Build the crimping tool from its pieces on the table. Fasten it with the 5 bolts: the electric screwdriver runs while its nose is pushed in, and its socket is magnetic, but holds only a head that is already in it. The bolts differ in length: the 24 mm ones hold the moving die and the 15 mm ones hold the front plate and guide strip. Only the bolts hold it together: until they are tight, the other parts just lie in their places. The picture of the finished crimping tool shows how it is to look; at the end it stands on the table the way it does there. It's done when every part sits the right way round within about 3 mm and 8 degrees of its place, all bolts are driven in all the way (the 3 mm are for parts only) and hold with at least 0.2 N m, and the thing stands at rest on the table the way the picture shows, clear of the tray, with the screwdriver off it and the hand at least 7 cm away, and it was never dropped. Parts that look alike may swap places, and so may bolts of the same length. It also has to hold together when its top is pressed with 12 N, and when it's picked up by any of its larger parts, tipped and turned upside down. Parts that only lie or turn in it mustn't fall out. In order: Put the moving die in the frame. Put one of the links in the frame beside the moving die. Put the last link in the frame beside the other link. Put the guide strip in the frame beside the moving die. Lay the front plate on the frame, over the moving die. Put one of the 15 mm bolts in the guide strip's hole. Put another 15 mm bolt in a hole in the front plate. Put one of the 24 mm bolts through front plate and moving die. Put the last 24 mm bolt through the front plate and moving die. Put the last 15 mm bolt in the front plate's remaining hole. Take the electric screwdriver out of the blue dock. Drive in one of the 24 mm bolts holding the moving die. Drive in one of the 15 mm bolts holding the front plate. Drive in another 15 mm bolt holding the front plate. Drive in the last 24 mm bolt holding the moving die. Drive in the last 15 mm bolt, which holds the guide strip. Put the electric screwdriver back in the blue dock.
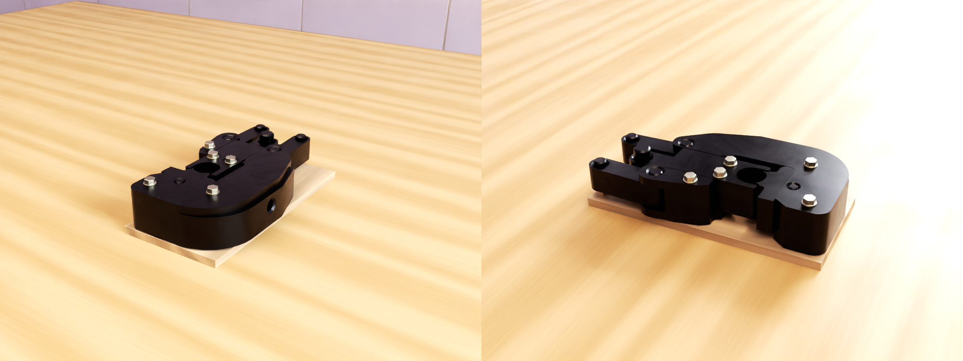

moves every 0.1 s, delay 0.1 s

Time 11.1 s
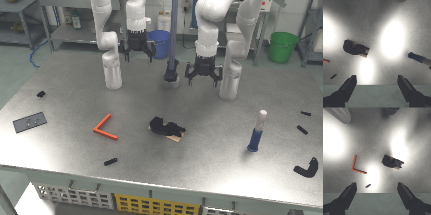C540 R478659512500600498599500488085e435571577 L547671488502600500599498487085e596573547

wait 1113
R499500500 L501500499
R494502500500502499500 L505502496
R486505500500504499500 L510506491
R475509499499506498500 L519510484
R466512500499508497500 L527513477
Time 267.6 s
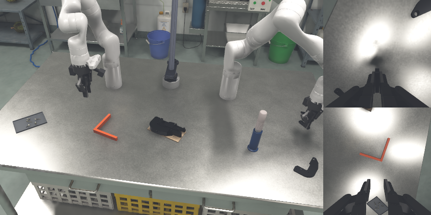C540 R421692505498600499488499401030e404576572 L675732501498600499412498453008e617600503

L500496501
hold
hold
hold
hold
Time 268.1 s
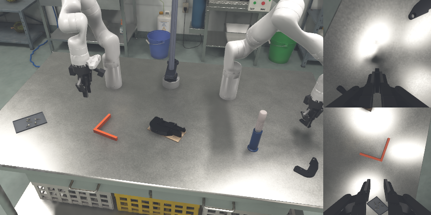C540 R421692505498600499488499401030e404576572 L675731501498600499412498453008e617599503

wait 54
R502499500500499499500 L498497500
R507498500500497498500 L493493499500501501500
R515495499499494497500 L486485498500502502500
R524493498499490495500 L479477497501503504500
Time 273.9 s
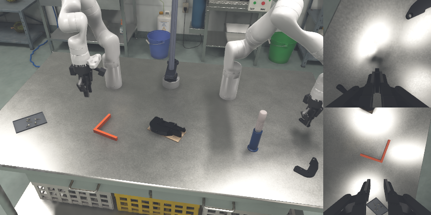C540 R424692505501600499492499400030e403576572 L673728501496600499411496454008e615597505

R531490497498486494500 L471469497501504505500
R538489496498484492500 L465463496501505506500
R541488496497483491504 L461460495501505507500
R541490496496482491500 L460460495502505508500e476482523
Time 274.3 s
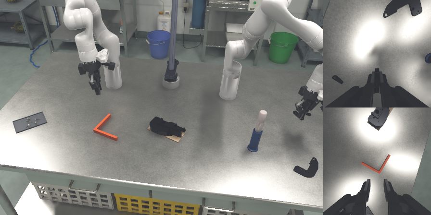C540 R439687504512599497514496401030e402576571 L659713499489599500409490460008e605588514

R542492497495482491500 L458462496501506508500
R543493497495483491500 L455464496501506508500
R543493497495483491500 L453467496501506508500
R543494496494482491500 L451469495501507509500e485488523
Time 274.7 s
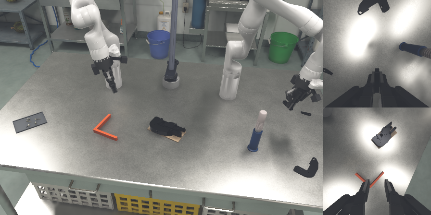C540 R456684502525597495537486408034e399578568 L641698498479598502407480467008e596581526

R542497496494483492500 L450471494500507510500
R542498496493483492500 L449474494500507510500
R542499497492483492500 L447478494499507510500
R542500497491484491500 L445483494499507510500e491494516
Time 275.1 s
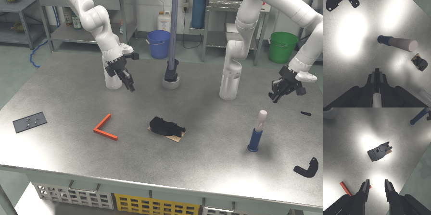C540 R474683501537593494557472422034e396582560 L620687495466594504408468477008e591576536

R542501497491484491500 L444487494499506511500
R541503496491484492500 L444492494499507511500
R542504496490484492500 L444497494498507511500
R543505497489485492500 L442502493498506511500
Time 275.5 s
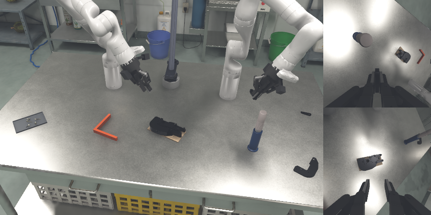C540 R492685499549587492569456442034e394588549 L597683492454588507412455487008e588575540

R542506497489485492500 L443507493498506510500e490502496
R542508497488486492500 L444512494497506510500
R541510496487486492500 L446517494497506510500
R542511497487486492500 L448520494497505510500
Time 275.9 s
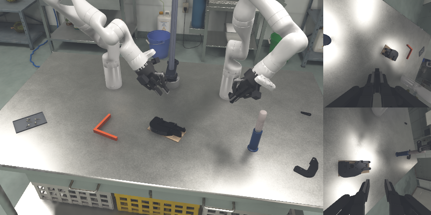C540 R510688497560579491573441466034e396595537 L573687489443581508418443496008e584577537

R534510497489489494500 L450525494497505510500e486512476
R522506499493493496500 L451528494496504510500
R515505498495495497500 L455529495497504509500
R517509497495496497500 L462526496497503508500
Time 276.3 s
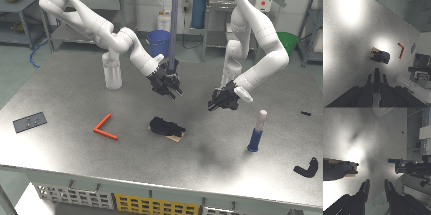C540 R521691496567574490572433482034e399600529 L553698487433574510426432505008e579582526

R523513498494495497500 L471521497497502506500
R525516498495496497500 L480515498498501504500
R524517497496497498500 L489509498499501502500
R520517497 L496504498
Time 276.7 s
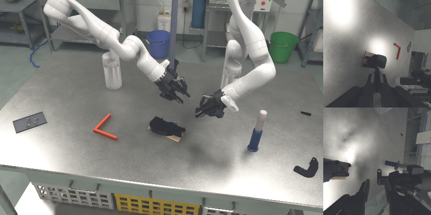C540 R531697496570570490570429491034e407604521 L544705486429570510431428508008e576586520

R515514497 L499501499
R509511498
R505506499
hold
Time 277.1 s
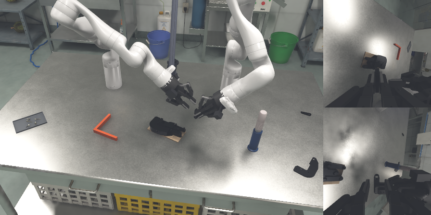C540 R536702495570570490570429492034e413605519 L543705486429569510431428509008e576587520

hold
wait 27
R500500500500500500494
R501501499
R503503499
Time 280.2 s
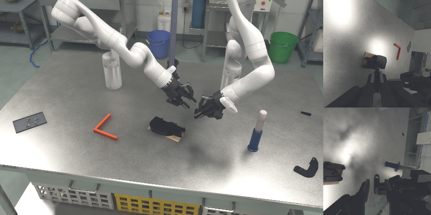C540 R536702495570570489570429492034e413605519 L543705486429569510431428509008e576587520

R506507499501500500504
R509509500
R509510499
R509509499
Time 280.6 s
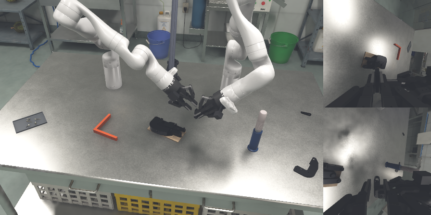C540 R539705495570570490570429491028e417607516 L543705486429569510431428509008e576587520

R506507499
R504504499
hold
hold
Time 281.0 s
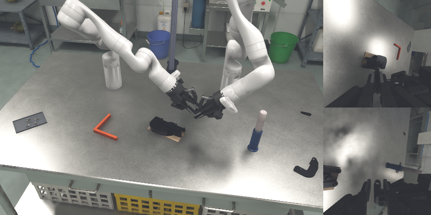C540 R541707494570570490570429492028e420608515 L543705486429569510431428509008e576587520

R500500500500500500472
hold
hold
hold
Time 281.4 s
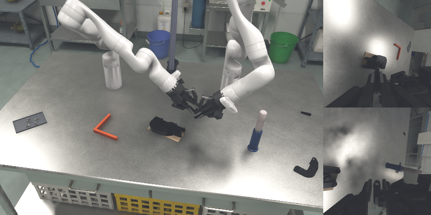C540 R541707494570570490570429492015e420608515 L543705486429570510431428509008e576587520

hold
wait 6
L500500500500500500515
hold
hold
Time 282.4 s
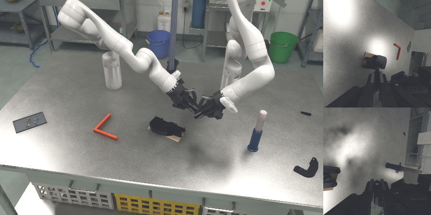C540 R541707494570570490570429491015e420608515 L543705486429569510431428509021e576587520

hold
hold
L502498500
L505495499
L510490498
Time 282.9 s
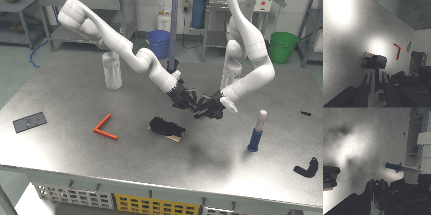C540 R541707494570570490570429492015e420608515 L544704486429569510431428509023e577586520

L513487498
L514486498
L512487498
L509490498
